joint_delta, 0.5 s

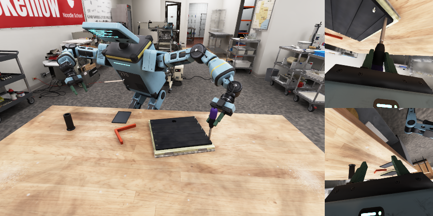R joints -40 117 62 121 -60 47 131, 438 -181 114, 0 62 -79, -100 0 0, 70. L joints 44 113 -71 62 23 62 73, 335 780 148, 75 -20 -64, 25 97 0, 29. Torso joints 338. Base. Camera 1051 961 594, -73 -49 -47, -56 83 1

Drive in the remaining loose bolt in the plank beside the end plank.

L507534492527504504505471 B500500500
